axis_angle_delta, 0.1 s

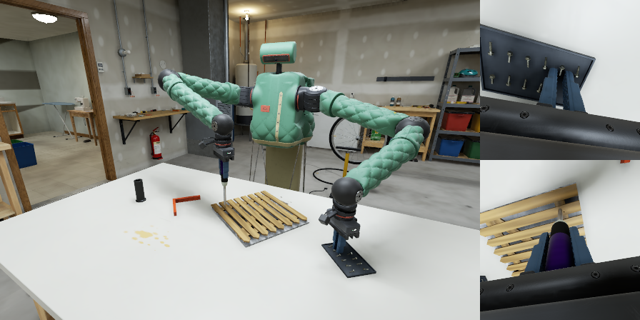R 762 32 180, 0 0 -100, -56 -83 0, 29. L 803 510 17, 0 0 -100, -73 -68 0, 10. Base. Camera 1536 539 539, -83 -46 -31, -48 88 0

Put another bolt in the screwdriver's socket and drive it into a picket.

right position: 0.0 0.0 0.0; gripper: 1.9
left position: -0.1 0.0 -0.3
